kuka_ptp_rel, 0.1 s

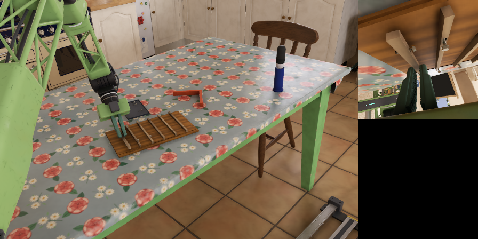R joints -3 57 93 -20 72 -14, 783 -39 21, -61 -36 -71, 50 -86 0, 8. Torso joints 609. Base. Camera -150 -360 633, 86 10 -50, 8 -99 -7

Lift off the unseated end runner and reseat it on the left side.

PTP_REL {A1 -0.02, A2 -0.57, A3 0.25, A4 0.04, A5 0.31, A6 -0.10}
GRIP(0.0)
